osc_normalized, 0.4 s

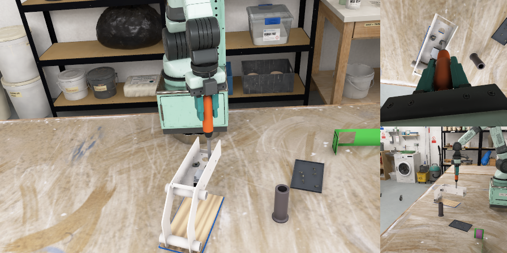R 389 60 1072, 0 0 -100, -34 94 0, 30. Camera 1247 88 1579, -84 -8 -54, -4 100 -8

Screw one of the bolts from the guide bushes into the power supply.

[0.001, 0.009, -0.014, 0.000, 0.000, 0.000, 1.00]
